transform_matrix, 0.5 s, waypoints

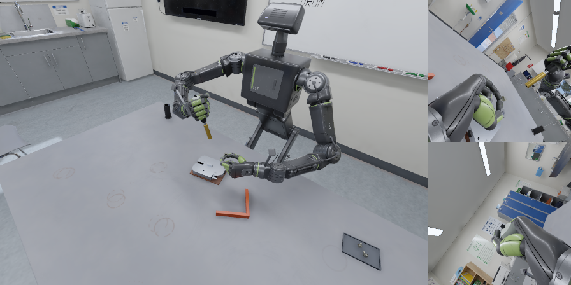R 502 2 398, -47 77 44, 88 43 20, 0, tips 35 63 104, 20 35 74, 5 34 73, -9 30 68, -20 29 64. L 497 65 154, -18 -98 -3, -98 18 2, 0, tips 17 -38 105, 19 -52 107, 7 -45 63, -10 -43 56, -22 -42 51. Base. Camera 993 422 714, -60 -50 -63, -65 76 2
right matrix: 0.035 0.883 -0.469 0.502 -0.476 0.427 0.769 0.002 0.879 0.196 0.435 0.398; gripper: 0.000; thumb: 0.035 0.063 0.104; index: 0.020 0.035 0.074; middle: 0.005 0.034 0.073; ring: -0.009 0.030 0.068; little: -0.020 0.029 0.064
left matrix: 0.017 -0.983 -0.185 0.497 -0.038 0.184 -0.982 0.065 0.999 0.023 -0.034 0.154; gripper: 0.000; thumb: 0.017 -0.038 0.105; index: 0.019 -0.052 0.107; middle: 0.007 -0.045 0.063; ring: -0.010 -0.043 0.056; little: -0.022 -0.042 0.051
base: 0.000 0.000 0.000

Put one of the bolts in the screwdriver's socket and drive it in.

right matrix: 0.033 0.882 -0.470 0.502 -0.472 0.428 0.770 0.001 0.881 0.197 0.431 0.398; thumb: 0.032 0.075 0.096; index: 0.020 0.042 0.052; middle: 0.005 0.041 0.050; ring: -0.008 0.042 0.047; little: -0.022 0.038 0.046
left matrix: 0.037 -0.983 -0.182 0.505 0.094 0.184 -0.978 -0.002 0.995 0.020 0.099 0.161; thumb: 0.018 -0.046 0.102; index: 0.022 -0.041 0.099; ring: -0.010 -0.044 0.056; little: -0.021 -0.042 0.051
